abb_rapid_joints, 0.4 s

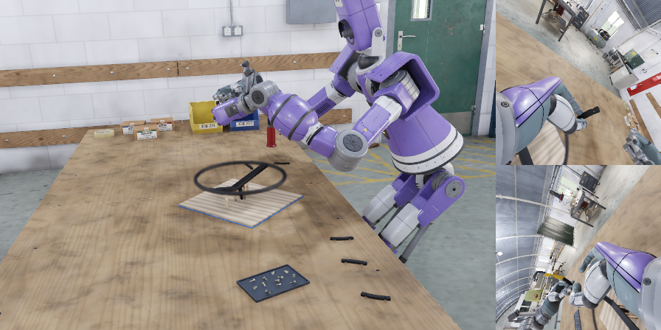R joints 68 29 -14 108 76 -54 84, 586 -60 338, 4 100 8, 96 -1 -29, 13, tips 17 27 107, 17 67 108, 7 43 74, -10 40 66. L joints 86 37 -32 98 70 -63 86, 630 73 299, 8 -93 -35, -93 -20 31, 2, tips 15 -30 124, 17 -51 126, 6 -44 67, -10 -41 60. Torso joints 362. Base. Camera 745 1622 646, -12 -94 -32, -99 14 -4
T_ROB_R: MoveAbsJ [67.8,29.1,-13.6,107.6,75.8,-53.9,84.3], vmax, fine, tool0;
T_ROB_R: g_MoveTo 13.4;
T_ROB_R: Set_thumb [17.0,26.6,107.0];
T_ROB_R: Set_index [17.3,66.7,107.9];
T_ROB_R: Set_middle [6.5,43.4,74.4];
T_ROB_R: Set_ring [-10.1,40.4,65.6];
T_ROB_L: MoveAbsJ [85.8,37.3,-32.2,98.3,69.6,-62.6,86.1], vmax, fine, tool0;
T_ROB_L: g_MoveTo 2.4;
T_ROB_L: Set_thumb [15.0,-30.2,124.4];
T_ROB_L: Set_index [16.6,-51.4,125.6];
T_ROB_L: Set_middle [6.3,-43.7,67.2];
T_ROB_L: Set_ring [-9.6,-41.5,60.1];
Set_torso [362.0];
Set_base [0.0,0.0,0.0];

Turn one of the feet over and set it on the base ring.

T_ROB_R: MoveAbsJ [77.2,41.3,-16.6,106.2,83.2,-70.5,65.7], vmax, fine, tool0;
T_ROB_R: g_MoveTo 13.9;
T_ROB_R: Set_thumb [17.0,26.7,106.9];
T_ROB_R: Set_index [17.8,66.5,107.8];
T_ROB_R: Set_middle [6.5,43.5,73.7];
T_ROB_R: Set_ring [-10.0,40.4,65.7];
T_ROB_L: MoveAbsJ [97.7,34.2,-45.8,87.2,55.0,-73.9,72.9], vmax, fine, tool0;
T_ROB_L: g_MoveTo 0.0;
T_ROB_L: Set_thumb [16.4,-37.8,122.5];
T_ROB_L: Set_index [17.6,-47.6,124.0];
T_ROB_L: Set_middle [6.3,-43.7,67.1];
T_ROB_L: Set_ring [-9.6,-41.5,60.0];
